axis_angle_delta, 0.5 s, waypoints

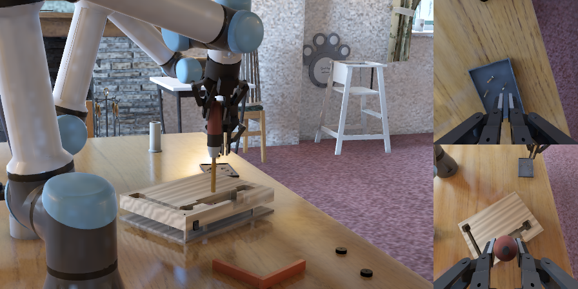R 415 -50 273, 3 47 -88, 100 -7 0, 33. L 599 394 74, -1 0 -100, 92 -40 0, 7. Camera -56 -1439 525, 32 92 -22, 95 -32 2

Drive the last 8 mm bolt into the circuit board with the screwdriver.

right position: 0.0 0.0 0.1; gripper: 2.3
left position: -0.2 -0.5 0.2; rotation: -0.01 0.01 1.00 21.0; gripper: 0.8
